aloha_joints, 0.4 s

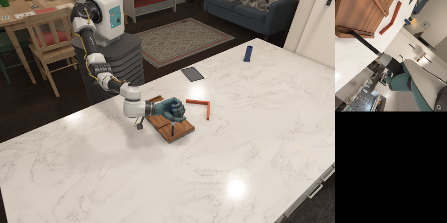R joints 52 27 56 89 -57 -158, 757 -340 179, 100 2 -8, -2 99 -10, 0, tips 35 62 104, 20 36 70, 6 35 70, -9 31 65, -23 35 56. Torso joints 276. Base. Camera 1077 -949 832, -42 62 -67, 83 55 -1
[0.908, 0.471, 0.985, 1.560, -1.001, -2.763, 0.00, 0.035, 0.062, 0.104, 0.020, 0.036, 0.070, 0.006, 0.035, 0.070, -0.009, 0.031, 0.065, -0.023, 0.035, 0.056, 0.276, 0.000, 0.000, 0.000]

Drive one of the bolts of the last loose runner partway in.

[0.846, 0.435, 1.132, 1.421, -0.974, -2.735, 0.00, 0.034, 0.064, 0.102, 0.021, 0.046, 0.056, 0.004, 0.043, 0.056, -0.011, 0.042, 0.055, -0.015, 0.048, 0.053, 0.276, 0.000, 0.000, 0.000]
